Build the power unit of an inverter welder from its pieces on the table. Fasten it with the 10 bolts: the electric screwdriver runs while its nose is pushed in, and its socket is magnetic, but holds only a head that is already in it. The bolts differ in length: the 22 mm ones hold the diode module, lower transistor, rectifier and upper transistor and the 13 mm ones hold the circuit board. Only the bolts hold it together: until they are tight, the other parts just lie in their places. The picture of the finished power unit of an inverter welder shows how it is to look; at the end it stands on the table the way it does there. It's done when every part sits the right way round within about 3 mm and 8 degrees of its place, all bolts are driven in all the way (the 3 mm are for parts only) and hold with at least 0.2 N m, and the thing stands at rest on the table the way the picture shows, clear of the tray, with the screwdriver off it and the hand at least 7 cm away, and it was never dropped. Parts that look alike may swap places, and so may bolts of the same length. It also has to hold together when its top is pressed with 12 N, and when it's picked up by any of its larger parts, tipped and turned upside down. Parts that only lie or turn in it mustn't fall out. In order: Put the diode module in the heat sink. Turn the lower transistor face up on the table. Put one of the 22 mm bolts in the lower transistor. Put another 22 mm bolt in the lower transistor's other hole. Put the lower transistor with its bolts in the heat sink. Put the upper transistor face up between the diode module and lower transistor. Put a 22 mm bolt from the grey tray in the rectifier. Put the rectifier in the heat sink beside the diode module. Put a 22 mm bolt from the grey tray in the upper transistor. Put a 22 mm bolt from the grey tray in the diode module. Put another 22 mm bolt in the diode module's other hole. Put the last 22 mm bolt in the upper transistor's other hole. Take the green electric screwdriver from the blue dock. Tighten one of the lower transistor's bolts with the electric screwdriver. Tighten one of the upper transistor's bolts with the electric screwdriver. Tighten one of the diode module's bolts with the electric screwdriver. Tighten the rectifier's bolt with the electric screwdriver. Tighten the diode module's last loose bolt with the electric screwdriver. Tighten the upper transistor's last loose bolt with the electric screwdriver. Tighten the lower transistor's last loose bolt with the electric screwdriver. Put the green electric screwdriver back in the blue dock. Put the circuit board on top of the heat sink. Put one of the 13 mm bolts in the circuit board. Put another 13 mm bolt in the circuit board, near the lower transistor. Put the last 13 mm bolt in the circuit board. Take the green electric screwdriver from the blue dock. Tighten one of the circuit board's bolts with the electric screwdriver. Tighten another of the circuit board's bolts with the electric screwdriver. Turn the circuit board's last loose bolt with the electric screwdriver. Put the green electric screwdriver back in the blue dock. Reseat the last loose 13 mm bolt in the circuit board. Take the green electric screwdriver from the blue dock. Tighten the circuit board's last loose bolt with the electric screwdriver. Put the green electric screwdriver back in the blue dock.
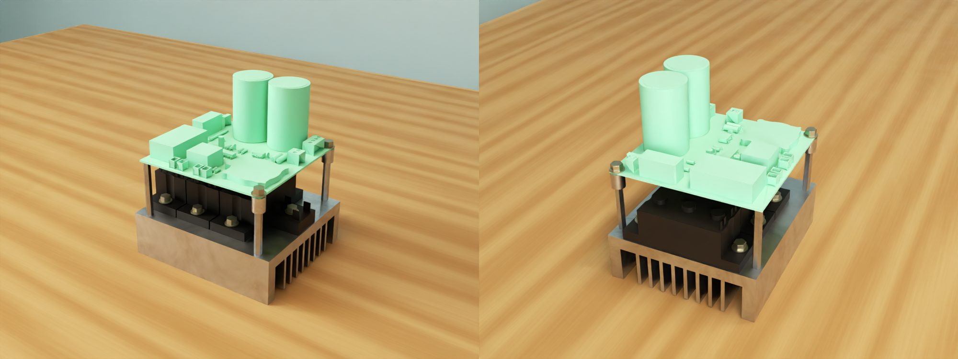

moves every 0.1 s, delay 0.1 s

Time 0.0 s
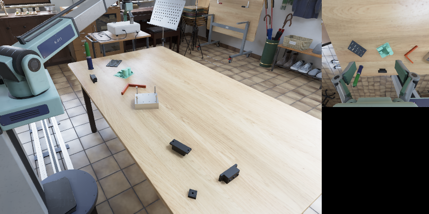C533 R444578649498600502555502416096e436526628

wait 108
R500495500
R500490500500500500482
R500486500
R500487500
R500490500
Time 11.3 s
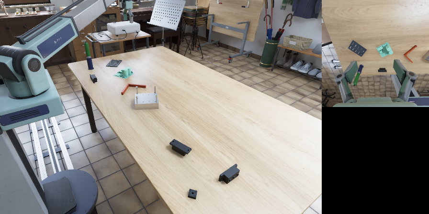C533 R444575649498600502555502416079e436524628

hold
R500498500
hold
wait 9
B500498500
B500492500
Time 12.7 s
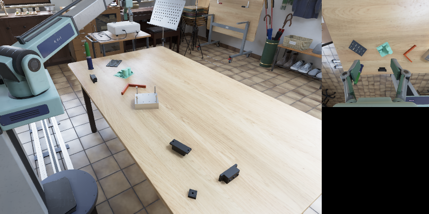C533 R444573649498600501555502416078e436522628

B500485500
B500478500
B500472500
B500466501
B500461501
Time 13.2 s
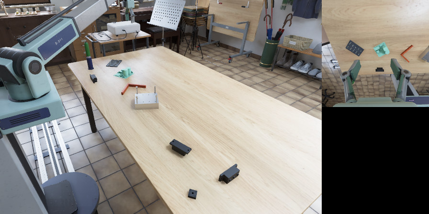C533 R449573642499600501555502416078e440522620

B500455501
B500450500
B500445500
B500440500
B500436501
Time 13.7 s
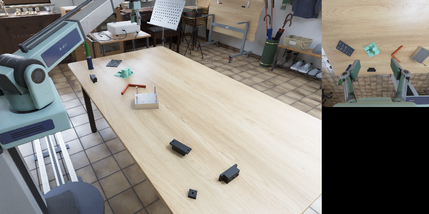C533 R462573621498600501555502416078e453522600

B500433501
B499431501
B499429501
B500427501
B500426501
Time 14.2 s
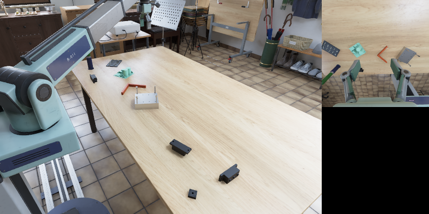C533 R480573591498600501555502417078e472522570

B500425501
B499426501
B499426501
B500428500
B499429500
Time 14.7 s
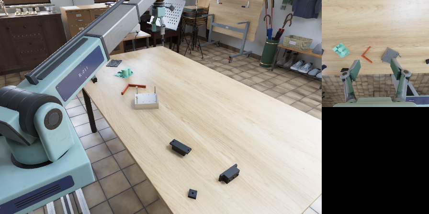C533 R501573558498600502555502417078e493522537

B499432501
B500435501
B500439501
B499443500
B499448501
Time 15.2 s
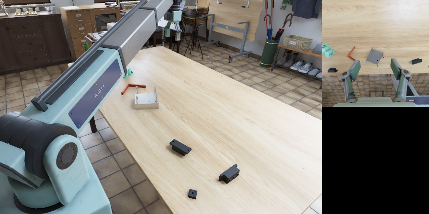C533 R521573529498600502555502417078e512522507

B500453501
B500458501
B499464500
B499470500
B500476500
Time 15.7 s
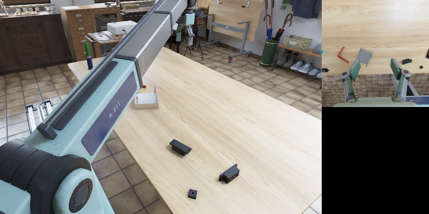C533 R533573508498600502556502417078e525522487

B500482500
B500489500
hold
hold
hold
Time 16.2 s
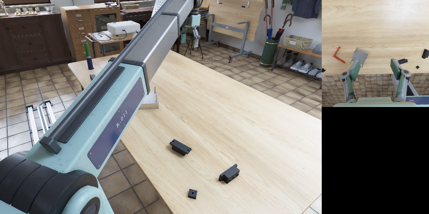C533 R538573501498600502556502417078e530522480

hold
hold
hold
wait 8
R502503494500502501500
R506509484499505502500
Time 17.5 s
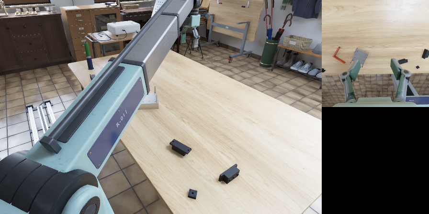C533 R538573501498600501556502417078e530522480

R510517470497510504500
R513523459496514506500
R516527452496517507500
R517529449497518508500
R517531449497518508500
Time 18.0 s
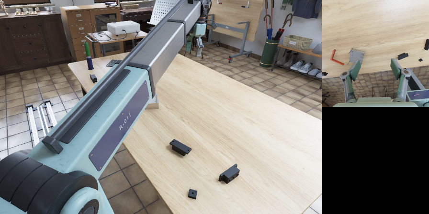C533 R542581487491600499541502409078e536528470

R515532449497518508500
R515532448497518508500
R516533446498518508500
R517532445499518508500
R518531445499518508500
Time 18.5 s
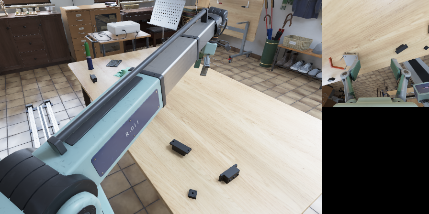C533 R548594466479598499515502401078e547541449

R517530446499518508500
R516529448500518509500
R516530448500518509500
R516532449500518509500
R516532448501517508500
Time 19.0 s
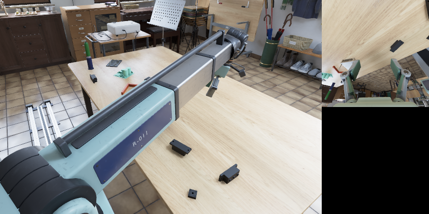C533 R555607444468594506488502401078e558554425

R515532448501517508500
R516530448502518508500
R517529448502518508500
R518528449503518508500
R518528449503518507500
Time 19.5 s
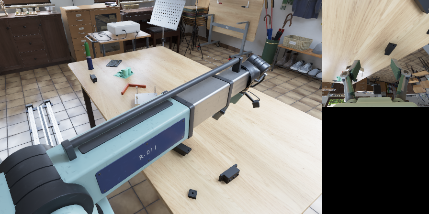C533 R561620422459590518463502407078e567568399

R518529449504518507500
R517531449504518507500
R517532448504518507500
R517532449504518507500
R517531448505518506500
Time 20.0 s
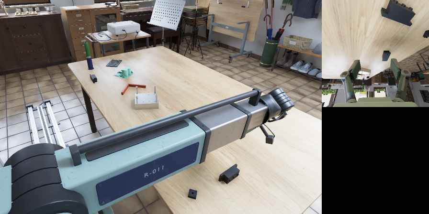C533 R569632401457583534440502420078e573582372

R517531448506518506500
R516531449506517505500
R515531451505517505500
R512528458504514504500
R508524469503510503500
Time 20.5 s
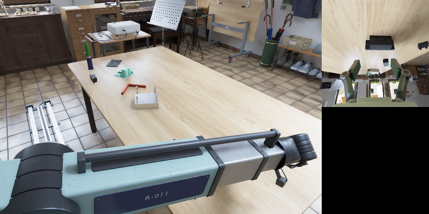C533 R575645380461576552421502438078e576596344

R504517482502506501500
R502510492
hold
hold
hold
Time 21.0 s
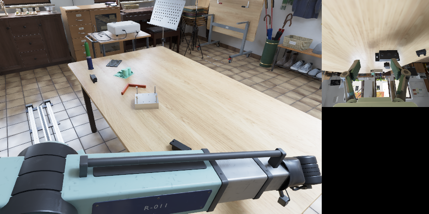C533 R577651374464574557417502444078e576603334

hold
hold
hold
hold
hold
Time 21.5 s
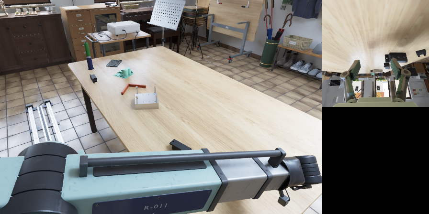C533 R577651374464574556417502444078e576603335

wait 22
R496500499
R485499498500501501500
R471497498500502501500
R458495498500503500500
R454495498500504500500
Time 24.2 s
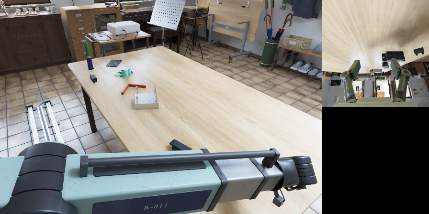C533 R571650373464574557416501445078e572603334

R462498498
R474502499
R487503500
hold
hold
